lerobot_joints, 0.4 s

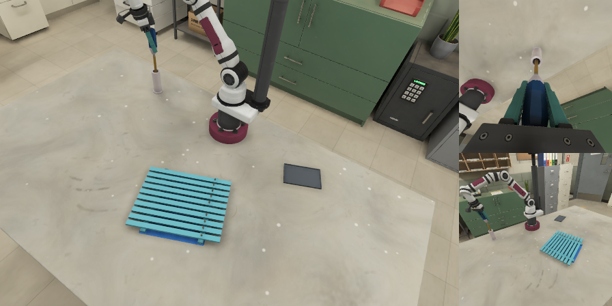R joints 87 32 77 -41 98 107, -20 -418 233, -19 16 -97, -66 -75 0, 34. Camera 809 435 902, -59 -30 -75, -54 84 9
{"j1.pos": 86.7, "j2.pos": 31.5, "j3.pos": 77.2, "j4.pos": -40.7, "j5.pos": 98.2, "j6.pos": 107.2, "grip.pos": 42}

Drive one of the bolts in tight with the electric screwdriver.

{"j1.pos": 86.5, "j2.pos": 30.8, "j3.pos": 73.0, "j4.pos": -43.8, "j5.pos": 105.0, "j6.pos": 103.5, "grip.pos": 0}
